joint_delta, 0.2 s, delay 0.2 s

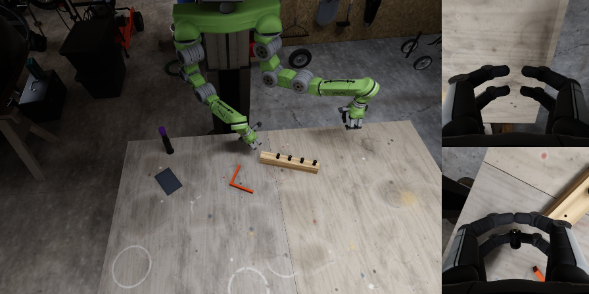R joints -32 -20 85 38 68 -125 53, 388 109 76, -19 35 -92, 89 46 0, 0, tips 18 -8 131, 18 5 131, -18 12 131, -18 -12 131. L joints 51 17 72 27 66 -156 16, 402 592 189, -1 0 -100, -100 -1 1, 16, tips 18 16 131, 18 -16 131, -18 -16 131, -18 16 131. Torso joints 644. Base. Camera 1277 -40 1286, -59 -3 -81, 5 100 -7

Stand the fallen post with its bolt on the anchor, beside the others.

R649625393379797548369500t500502499i500497499m500497499r500504498 L500500500500500500500499t500500500i500500500m500500500r500500500 B500500500
